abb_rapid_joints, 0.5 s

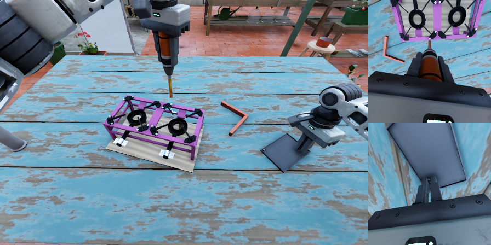R joints 25 59 -28 94 63 -102 92, 382 -409 19, -16 -5 -99, 95 27 -16, 6. L joints 94 10 -71 65 85 -109 22, 520 45 274, 0 0 -100, 54 84 0, 34. Torso joints 367. Base. Head 0 50. Camera 117 0 476, 64 0 -77, 0 -100 0
T_ROB_R: MoveAbsJ [25.2,58.8,-28.0,94.4,62.7,-101.9,92.3], vmax, fine, tool0;
T_ROB_R: g_MoveTo 6.4;
T_ROB_L: MoveAbsJ [94.0,10.1,-71.0,64.8,85.0,-109.5,22.2], vmax, fine, tool0;
T_ROB_L: g_MoveTo 34.0;
Set_torso [366.8];
Set_base [0.0,0.0,0.0];
Set_head [-0.1,49.9];

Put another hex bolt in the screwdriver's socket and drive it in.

T_ROB_R: MoveAbsJ [25.9,57.9,-28.5,93.8,62.0,-102.1,92.3], vmax, fine, tool0;
T_ROB_R: g_MoveTo 13.4;
T_ROB_L: MoveAbsJ [94.1,10.1,-70.9,64.7,85.2,-109.6,22.1], vmax, fine, tool0;
T_ROB_L: g_MoveTo 24.3;
Set_base [-0.1,0.0,0.0];
